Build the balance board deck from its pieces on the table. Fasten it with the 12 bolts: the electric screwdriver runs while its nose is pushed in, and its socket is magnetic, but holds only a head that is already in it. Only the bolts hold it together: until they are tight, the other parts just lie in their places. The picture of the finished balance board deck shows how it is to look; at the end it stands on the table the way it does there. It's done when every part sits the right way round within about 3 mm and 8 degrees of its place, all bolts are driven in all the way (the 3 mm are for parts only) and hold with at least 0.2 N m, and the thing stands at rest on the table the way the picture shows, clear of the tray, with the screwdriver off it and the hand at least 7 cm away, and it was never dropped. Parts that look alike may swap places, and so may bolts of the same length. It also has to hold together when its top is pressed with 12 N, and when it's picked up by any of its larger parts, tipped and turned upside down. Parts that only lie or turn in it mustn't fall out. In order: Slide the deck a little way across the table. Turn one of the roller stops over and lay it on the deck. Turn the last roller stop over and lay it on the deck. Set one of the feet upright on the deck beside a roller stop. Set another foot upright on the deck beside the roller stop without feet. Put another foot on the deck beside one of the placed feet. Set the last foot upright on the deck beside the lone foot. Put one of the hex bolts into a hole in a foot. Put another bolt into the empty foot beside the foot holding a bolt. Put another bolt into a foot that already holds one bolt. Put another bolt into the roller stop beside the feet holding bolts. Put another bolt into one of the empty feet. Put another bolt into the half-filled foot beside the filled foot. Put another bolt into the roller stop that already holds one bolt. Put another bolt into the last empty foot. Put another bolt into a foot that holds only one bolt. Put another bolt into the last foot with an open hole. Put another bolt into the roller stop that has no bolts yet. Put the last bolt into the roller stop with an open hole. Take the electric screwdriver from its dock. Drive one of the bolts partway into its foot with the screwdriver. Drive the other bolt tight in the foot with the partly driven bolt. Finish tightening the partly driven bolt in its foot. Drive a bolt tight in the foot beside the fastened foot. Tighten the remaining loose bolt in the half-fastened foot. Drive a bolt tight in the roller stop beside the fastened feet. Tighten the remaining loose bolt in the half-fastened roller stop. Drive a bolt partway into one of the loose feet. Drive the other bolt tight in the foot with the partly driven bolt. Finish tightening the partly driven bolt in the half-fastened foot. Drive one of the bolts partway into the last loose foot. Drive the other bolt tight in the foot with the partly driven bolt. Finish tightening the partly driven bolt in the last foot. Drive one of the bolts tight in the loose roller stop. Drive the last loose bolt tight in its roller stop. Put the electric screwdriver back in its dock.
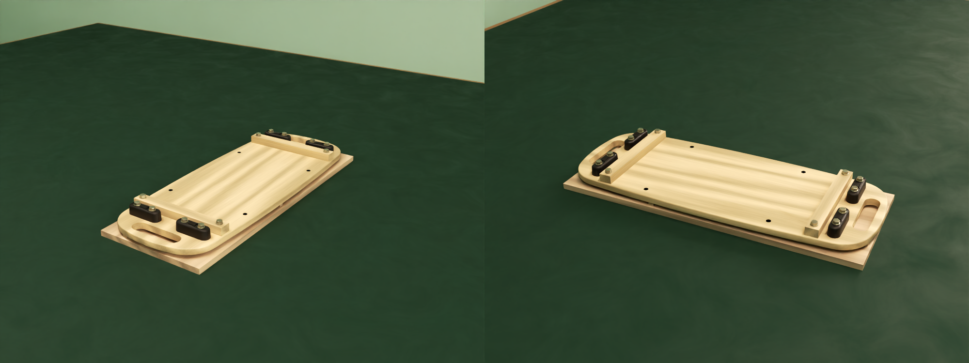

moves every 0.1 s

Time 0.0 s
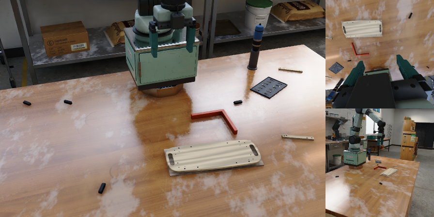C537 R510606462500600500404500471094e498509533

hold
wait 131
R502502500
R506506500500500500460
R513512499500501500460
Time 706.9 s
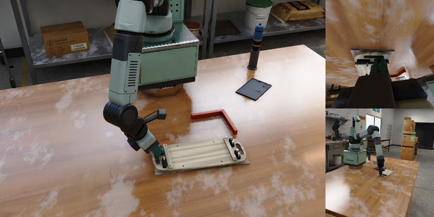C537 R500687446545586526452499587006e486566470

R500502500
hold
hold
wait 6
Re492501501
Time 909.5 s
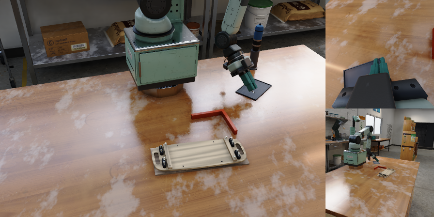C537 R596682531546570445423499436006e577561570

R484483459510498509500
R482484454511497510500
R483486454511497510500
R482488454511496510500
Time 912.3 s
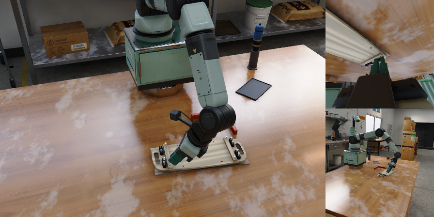C537 R511682431453586521464503407006e519571471

R499502499
hold
hold
hold
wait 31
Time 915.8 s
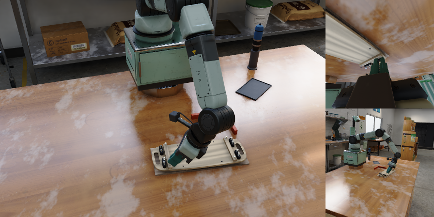C537 R511682430453586520464502407006e519572471

R501502500500500501500
R501504500
R501505500
R500504499
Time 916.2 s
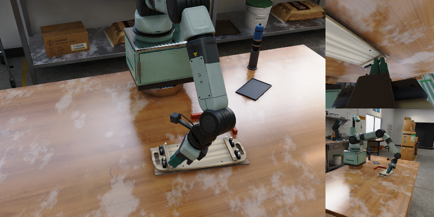C537 R511684430452586520464502407006e520573470

R501503499
hold
hold
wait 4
R500501500
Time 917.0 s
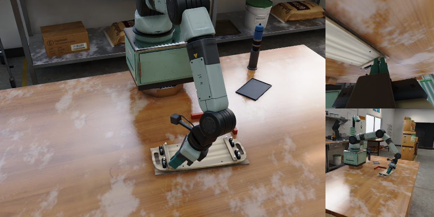C537 R511684430452586520464502407006e520574470

R500502500
R500503500
hold
R500502500
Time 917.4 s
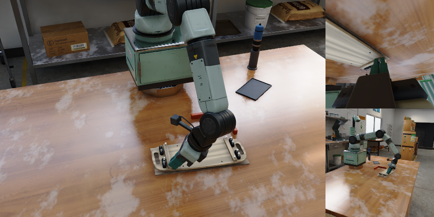C537 R511685430452586520464502407006e520575470

R500502500
R500503500
hold
R500502500
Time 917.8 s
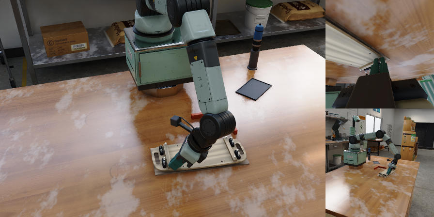C537 R511686430452586520464502407006e520575470

R500502500
hold
R500502500
R500502500
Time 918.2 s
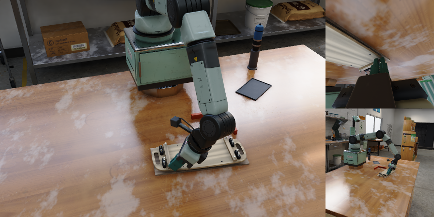C537 R511687430452586520464502407006e520576470

R500502500
R500502500
hold
R499502500
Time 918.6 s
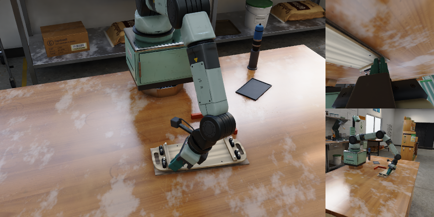C537 R512687430452585520464502407006e520576470

hold
hold
hold
hold
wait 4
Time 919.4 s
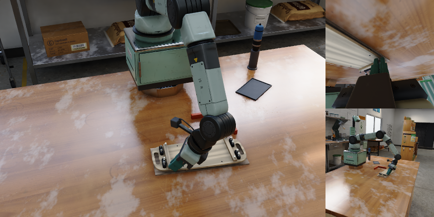C537 R511687430452585520464502407006e520577470

hold
Re508501502
hold
R499502502
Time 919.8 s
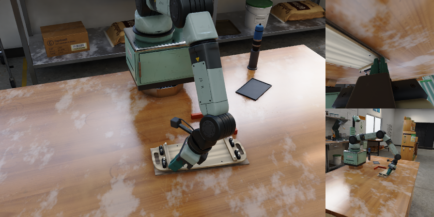C537 R511687430452586520464502407006e522576470

hold
hold
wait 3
R499501501
R500501501
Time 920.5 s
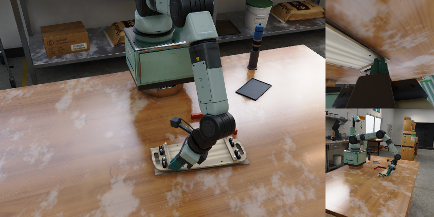C537 R511687430452586520464502407006e522576470

R500500501500501500515
R500500500500501500511
R500500500
hold
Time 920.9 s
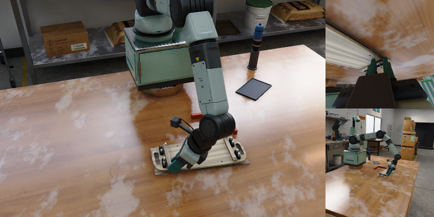C537 R511688430452586520464502407017e522576470

hold
hold
hold
hold
